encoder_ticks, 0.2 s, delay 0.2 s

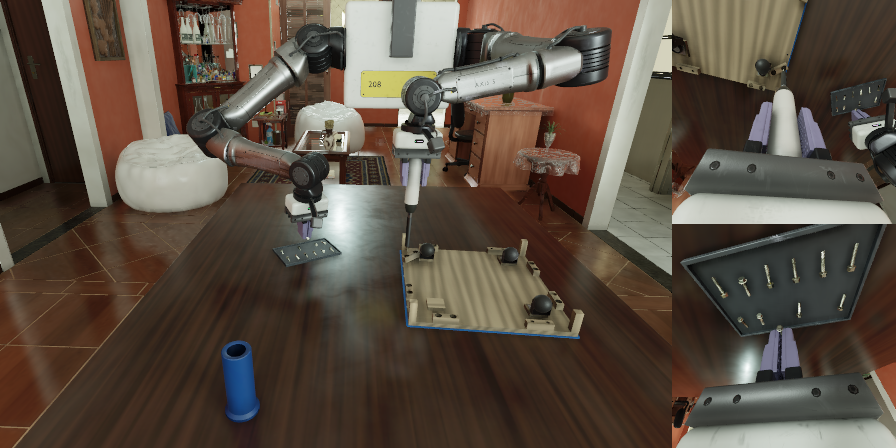R joints 35 50 -68 117 -123 95 34, 338 -249 42, -20 -10 -97, 46 -89 0, 2. L joints 89 17 -103 107 85 -78 -90, 436 0 213, 0 -1 -100, 0 -100 1, 30. Torso joints 375. Base. Camera 1295 -159 466, -92 -1 -39, -1 100 1
2443,2617,1271,3375,652,3130,2438,2,3060,2247,875,3266,3015,1166,1026,30,375,0,0,2048

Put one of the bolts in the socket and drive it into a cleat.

2443,2617,1271,3375,652,3130,2438,0,3061,2247,876,3266,3016,1165,1025,1,375,0,0,2048
